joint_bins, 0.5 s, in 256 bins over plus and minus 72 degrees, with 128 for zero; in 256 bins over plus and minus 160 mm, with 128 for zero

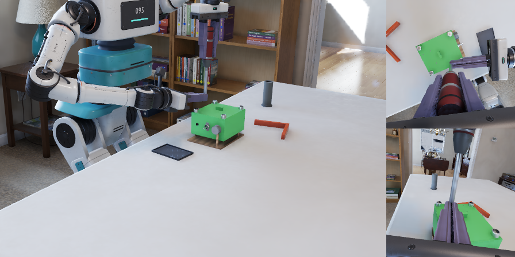R joints 36 56 -66 112 -32 21 -96, 433 -20 149, 29 95 -15, 96 -29 0, 2. L joints 117 8 -98 81 -63 91 -126, 439 -11 297, 0 0 -100, -29 -96 0, 34. Torso joints 336. Camera 1226 -1449 615, -47 81 -34, 86 51 3

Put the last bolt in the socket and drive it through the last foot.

128 128 128 128 128 128 128 0 128 127 128 128 128 128 129 0 128
